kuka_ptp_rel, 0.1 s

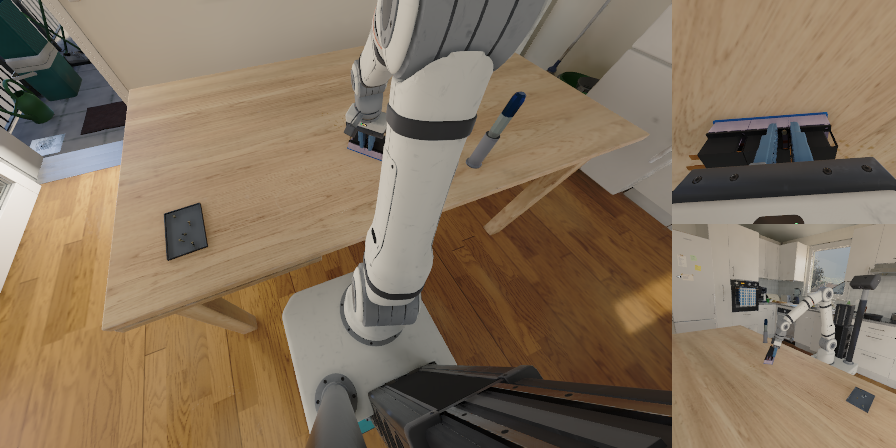R joints 18 12 118 -9 40 -143, 494 -165 804, 13 -15 -98, 75 67 0, 17. Torso joints 278. Base. Camera -13 126 1294, 48 -18 -86, -35 -94 0

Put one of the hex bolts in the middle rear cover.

PTP_REL {A1 0.00, A2 0.10, A3 0.07, A4 -0.03, A5 -0.17, A6 0.04}
